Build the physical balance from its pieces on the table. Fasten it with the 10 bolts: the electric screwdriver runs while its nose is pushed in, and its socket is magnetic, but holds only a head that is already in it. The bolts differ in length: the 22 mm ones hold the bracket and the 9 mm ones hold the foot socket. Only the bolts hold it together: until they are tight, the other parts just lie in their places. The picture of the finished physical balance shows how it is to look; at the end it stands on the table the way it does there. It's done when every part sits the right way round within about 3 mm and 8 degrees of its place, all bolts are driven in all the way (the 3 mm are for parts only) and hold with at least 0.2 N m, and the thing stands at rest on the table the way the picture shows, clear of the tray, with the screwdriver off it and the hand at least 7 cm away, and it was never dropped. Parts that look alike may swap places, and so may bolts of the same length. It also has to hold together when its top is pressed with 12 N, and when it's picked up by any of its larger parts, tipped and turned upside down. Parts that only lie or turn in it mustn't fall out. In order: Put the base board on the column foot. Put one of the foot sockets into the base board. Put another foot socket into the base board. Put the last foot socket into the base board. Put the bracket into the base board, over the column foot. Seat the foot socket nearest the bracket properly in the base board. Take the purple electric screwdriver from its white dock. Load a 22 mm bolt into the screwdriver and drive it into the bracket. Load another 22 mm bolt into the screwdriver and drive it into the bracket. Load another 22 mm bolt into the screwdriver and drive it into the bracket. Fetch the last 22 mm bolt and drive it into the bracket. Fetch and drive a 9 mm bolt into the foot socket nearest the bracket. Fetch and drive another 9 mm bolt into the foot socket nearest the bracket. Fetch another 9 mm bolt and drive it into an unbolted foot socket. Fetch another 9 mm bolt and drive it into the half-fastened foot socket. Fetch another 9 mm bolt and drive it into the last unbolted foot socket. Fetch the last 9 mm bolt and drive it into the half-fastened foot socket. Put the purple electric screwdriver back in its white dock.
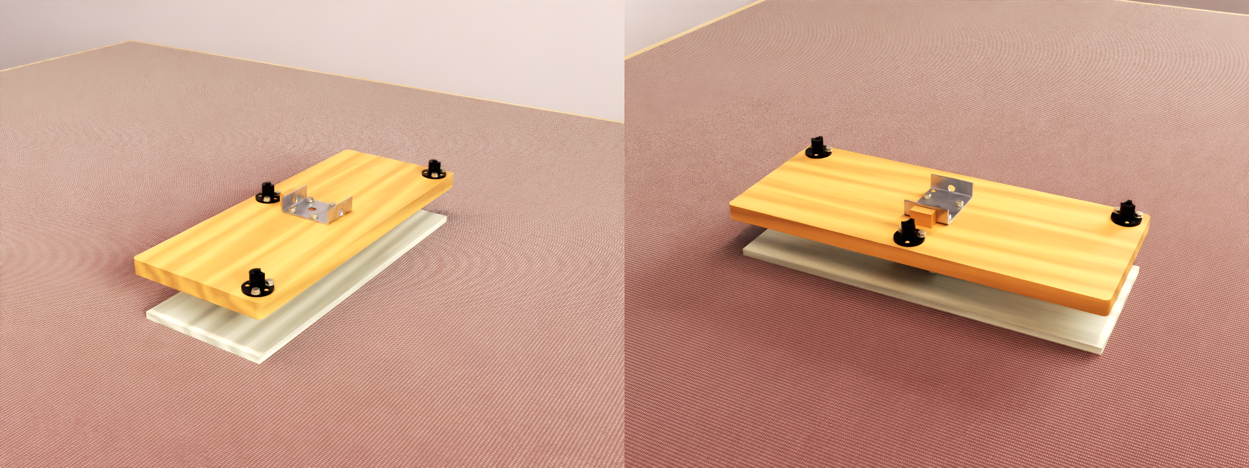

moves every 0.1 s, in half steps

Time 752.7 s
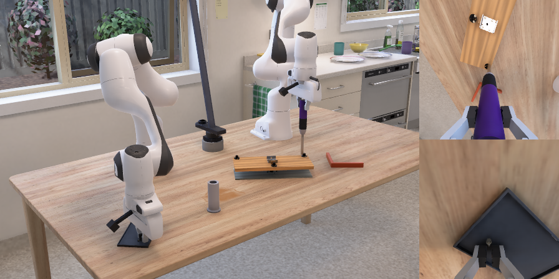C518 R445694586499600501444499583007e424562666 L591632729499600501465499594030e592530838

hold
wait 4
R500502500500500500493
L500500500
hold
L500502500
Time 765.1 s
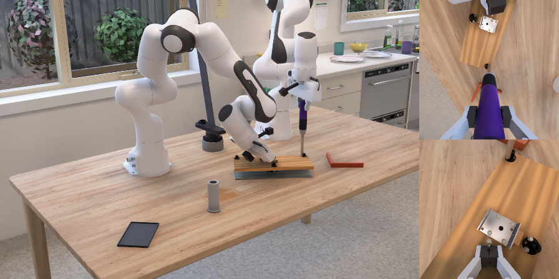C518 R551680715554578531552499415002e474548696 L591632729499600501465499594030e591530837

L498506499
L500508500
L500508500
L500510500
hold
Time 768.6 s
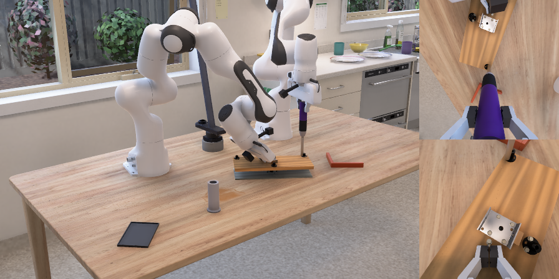C518 R551680715554578531552499415002e474548696 L591634728499600501465499594030e591530836

L499506502499498502500
L499500502499494502500
L499496502499494502500
L499494502
L500494500
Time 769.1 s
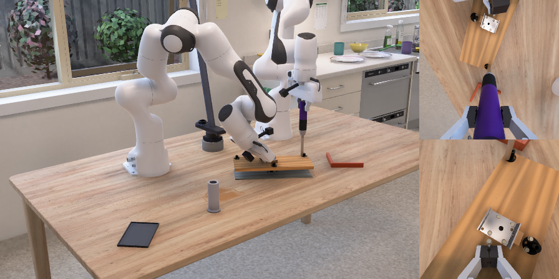C518 R551680715554578531552499415002e474548696 L591633729499600501462499592030e591530837

L500492500
L500488500
L500488500
L500492500
L500496500
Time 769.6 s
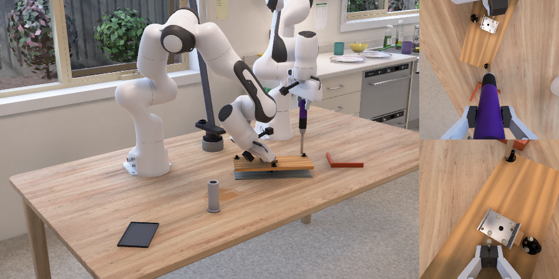C518 R551680715554578531552499415002e474548696 L591631729498600501462499592030e592530838

hold
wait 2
R498506499 L500496500
R495492498 L500482500
R489474491 L497462497500498500500
R488450477505498493500 L488440484500494500500
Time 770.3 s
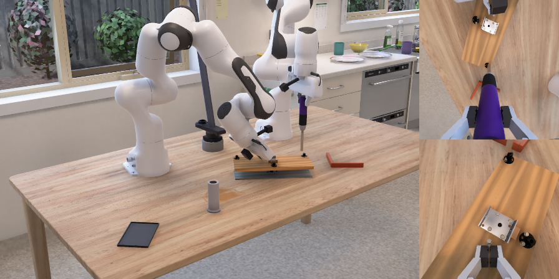C518 R550676714554578532552499414002e472546696 L591626728498600501461499592030e592530840

R486436463511494485500 L479428469500490500500
R489436445519492476500 L464432449501484498500
R495440432526488470500 L450444434500482500500
R503450418529488465500 L440454428500482500500
R509456412528488462500 L443454426498480499500
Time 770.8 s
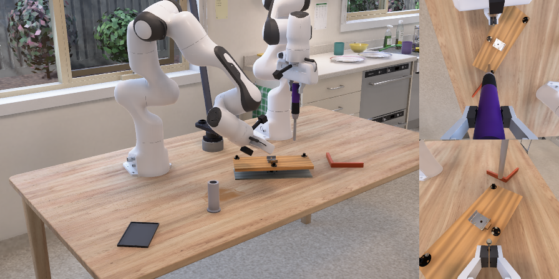C518 R549661697566556550560501420002e455538698 L579610713499600501447498585030e587530831

R511460406528492462500 L444456425498480499500
R510458408527492464500 L444456425498482499500
R509466421524494467500e461546419 L446456425500482500500
R507474435519496471500 L446456425500482500500
R505482454515498480500 L446456425500480500500
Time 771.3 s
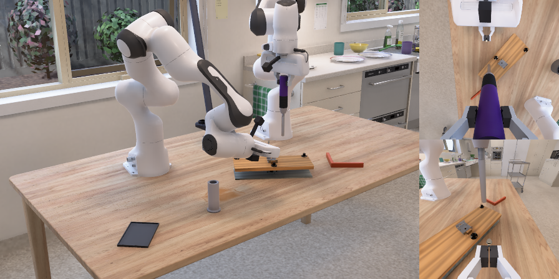C518 R551652677574524563565499424002e445548679 L565599693499600501432498574030e579533814

R503486469510498487500 L445454427498480499500
R501494483 L447458428498482499500
L447466433500484500500
L458484446500488500500
L472498464497492501500e476522465
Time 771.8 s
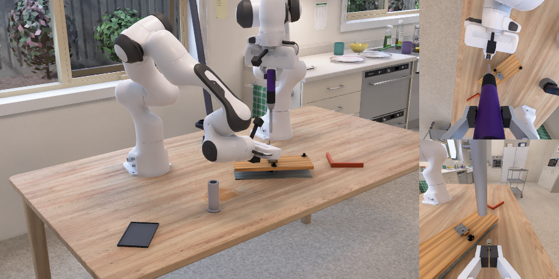C518 R552651674574519564565499424002e444551675 L552591676499600501422499563030e571541796

L489512480
L496516494
L503512499
hold
hold
hold
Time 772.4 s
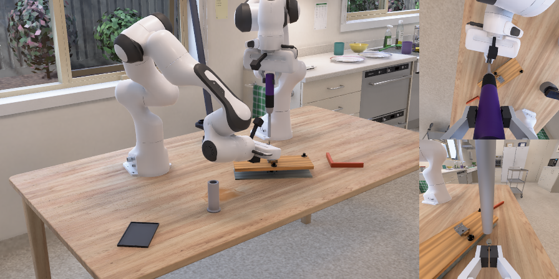C518 R552651674575519564565499424002e444551675 L551594675499600500422499562030e569542794

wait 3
L500500500
L498508499
L499516497
L501518498
R500498500 L503514499
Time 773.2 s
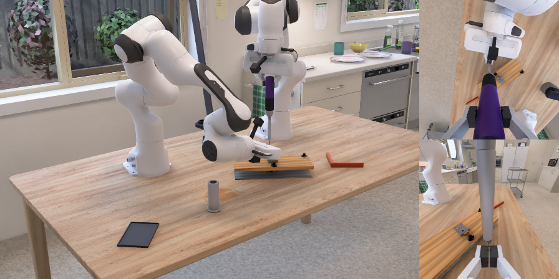C518 R552651674574519564565499424002e444551675 L551597674499600500422499562030e569542794

L500508500
L500506500
L502504496
L502502495
L501502503
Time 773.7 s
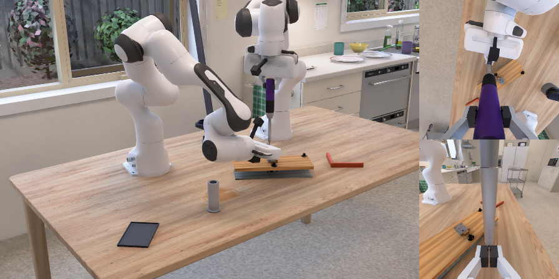C518 R552651674574519564565499424002e444551676 L551598674499600500422499562030e569543793

L498502510
L494502504
L493502495
L502502495
R501498498501500498500 L508502501
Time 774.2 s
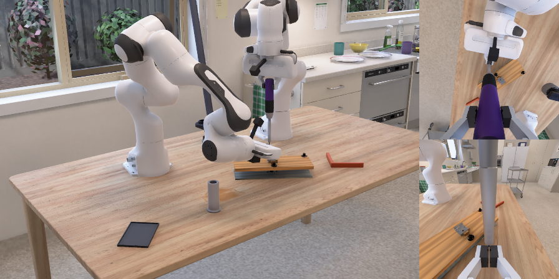C518 R552651674574519564565499424002e444551675 L551598674500600500422500562030e568543794

L504502506
L493502506
L495502498
L500502491
L504502495
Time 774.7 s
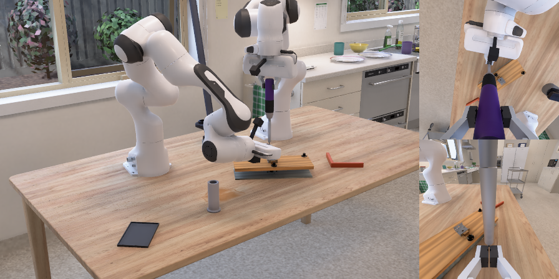C518 R552651674575519564565499424002e444551675 L551598674499600500422500562030e569543794

L501502503
hold
hold
hold
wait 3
L501500498
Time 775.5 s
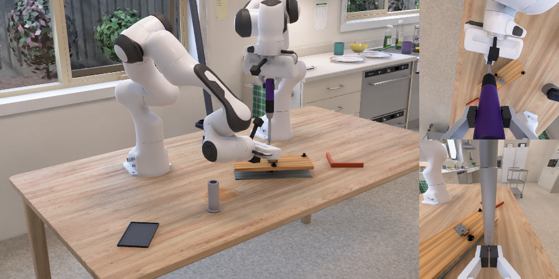C518 R552651674575519564565499424002e444551675 L551598674499600499422500562030e569542794

L501500498502502501500
L501500498502538501500
L500500500500582500500
L499500502500606500500
L500498500500610500500
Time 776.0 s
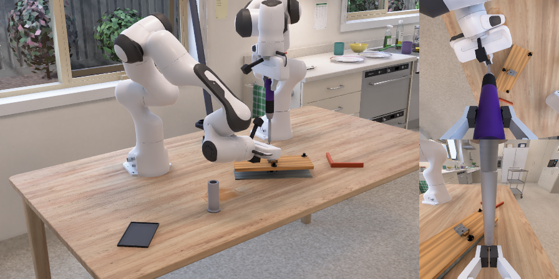C518 R552651674575518564565499424001e444551675 L551599674499600501472499596030e570542794

L500498500500610500500
L500498500500610500500
L500498500500610500500
L500498500500606500500
L500498500500572500500
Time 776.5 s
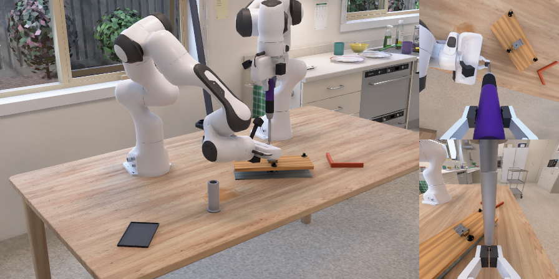C518 R552651674575518564565499424002e444551675 L551599674500600502565499576030e572543792

L500498500500528500500
hold
L500498500500500500500
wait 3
L500498500500502500500
R500500500500500500514
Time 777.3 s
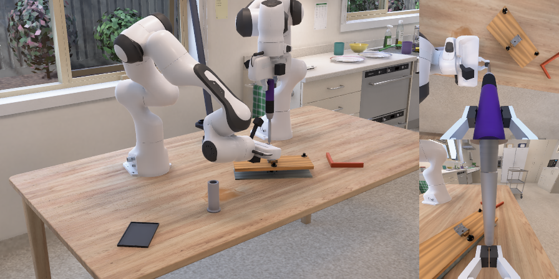C518 R552651674575518564565499424001e444551675 L551599674500600502570499572030e572543792

R500500500500500500509
hold
hold
hold
hold
R496502498
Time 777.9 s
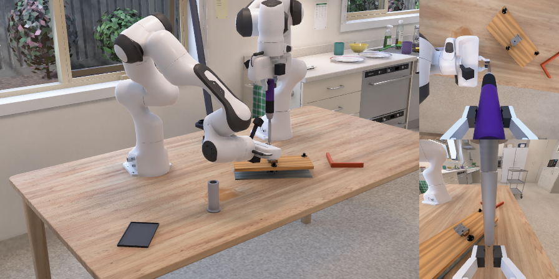C518 R552651674575518564565499424010e444551675 L551599674500600502570499571030e572543792

R492504494
R489504491
R488504488
R491504491
R495502496
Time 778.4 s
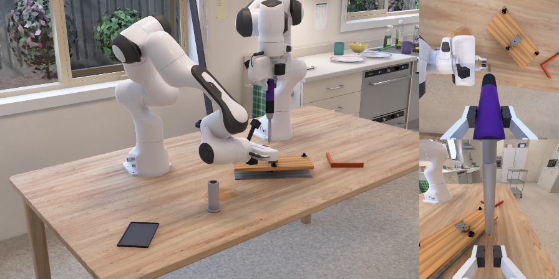C518 R549652672575518564565499424010e443551675 L551599674500600502570499571030e572543792

hold
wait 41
L503498503500498500500
L511500514500492500500
L522504529500486500500
L539512546500476500500
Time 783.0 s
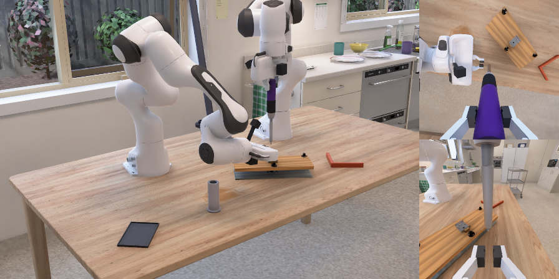C518 R549652672575518564565499424010e443551675 L553599677500600502566499575030e573541795

L550524559500466500500
L556530566500460500500
L557530569500460500500
L559530570501460498500
L561530571503460499500
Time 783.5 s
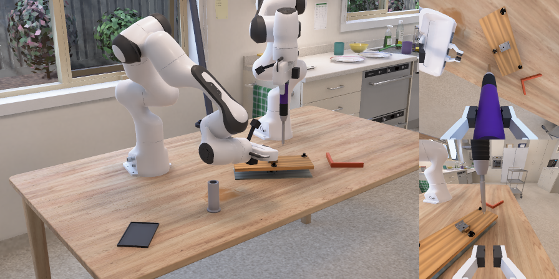C518 R549652672575518564565499424010e443551675 L568607694500600501536499593030e579533812

L558534572502460501500
L559534570500458500500
L559532570500458500500
L559532570502460501500e523494556
L558532572502460501500
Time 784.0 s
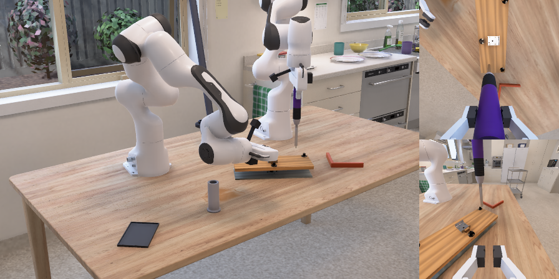C518 R549652672575518564565499424010e443551675 L583617713499600500498500600030e584530829

L552534571503460499500
L546530564501464498500
L540528553500470500500
L527526534502478501500
L512524516502486501500
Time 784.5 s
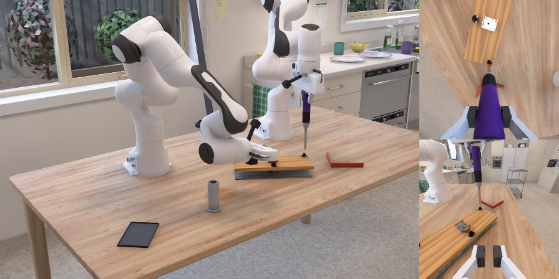C518 R549652672575518564565499424010e443551675 L594625728498600500467499594030e587530840

L505520504
R500500500 L502514501
hold
hold
L498498499
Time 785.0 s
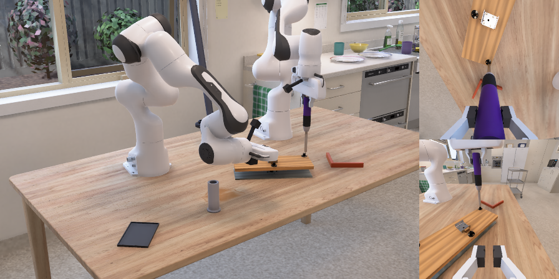C518 R549652672575518564565499424010e443551675 L595629729498600501465499594030e587530839

hold
hold
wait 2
L503500499
L503506499
L503508499
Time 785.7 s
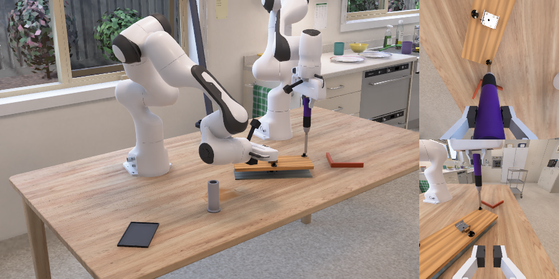C518 R549652672575518564565499424010e443551675 L595630729498600501465499594030e587530838

L502508501
L502506501
L500506500
L501502498
hold
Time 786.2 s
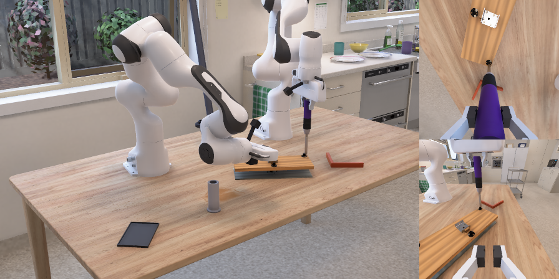C518 R549652672575518564565499424010e443551675 L595632729498600501465499594030e587530837

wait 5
L500500500
L500502500
L499502502
hold
hold
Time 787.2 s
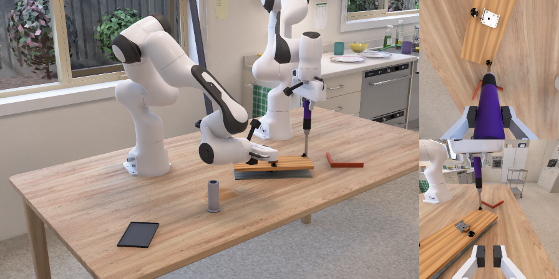C518 R549652672575518564565499424010e443551675 L595632729499600501465499594030e587530837

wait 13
L500502500
hold
L500504500
hold
hold
hold
hold
R499500502499500502490
R499506517494502508500 L500502504
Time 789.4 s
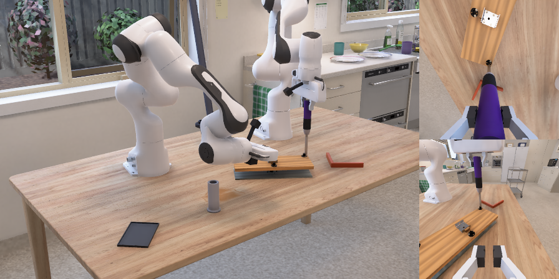C518 R549652672575520564565499424003e443551675 L595632729499600501465499594030e587530837

R499512537489502515500 L499502508
R499520565483504523500
R497528586477508531500
R496532599474508539500 L502502496
R495536601471510540500 L500502489
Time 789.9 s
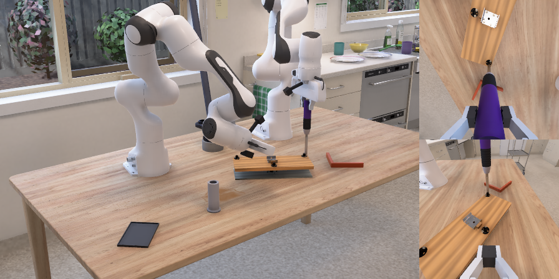C518 R548659692569549553560502420000e450540692 L595632729498600500465499594030e587530838

R497540600470510539500 L500502489
R499544596470512537500
R506556579474512534500 L497502503
R511566564477510527500 L493502506
R510564542487504518500 L494502504
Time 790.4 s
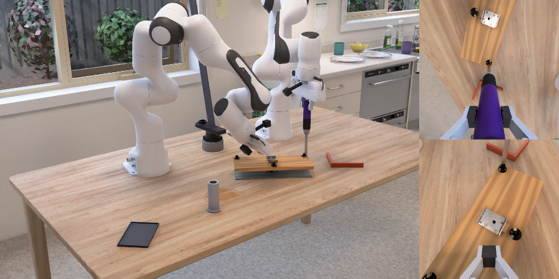C518 R549673713555577532552499414000e464541698 L595632729500600501465499594030e587530837

R509552524 L497502501
R508534506499500502500 L506502501
R507516505 L513502501
R505506502 L511502500
R504506502
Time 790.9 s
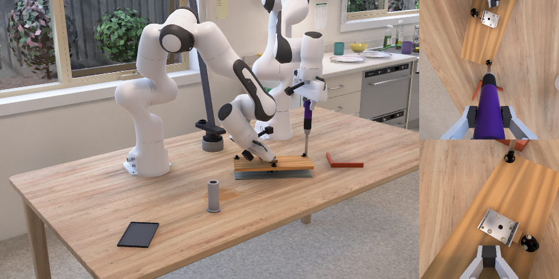C518 R551679715554578531552499414000e473547696 L596632729497600500465499594030e587530837

R504504502 L498502499
R502502501 L496502500
L496506500
R500502500 L500508500501500498500
R500504500 L500508500
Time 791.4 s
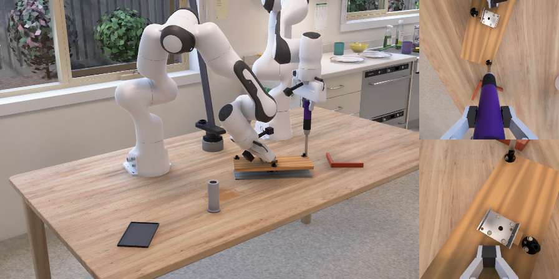C518 R552680715554578531552499414000e474548695 L595632729498600501465499594030e587530837

L500510500
R500502500
R500504500 L502508501
hold
R500506500
